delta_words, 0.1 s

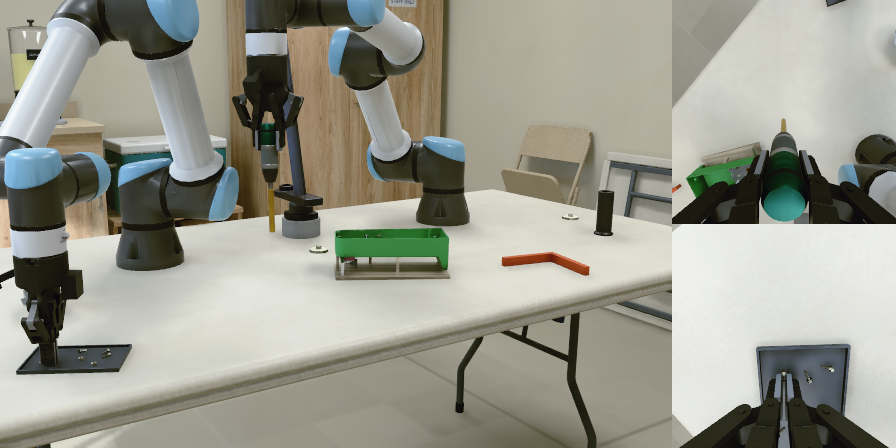R -431 424 1064, -1 100 0, -2 0 100, 2. L -126 145 1415, 0 100 -1, -97 1 24, 33. Camera 452, 0 21 98, 100 0 0

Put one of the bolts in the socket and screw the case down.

R right 0 close 2 L up 1 close 10
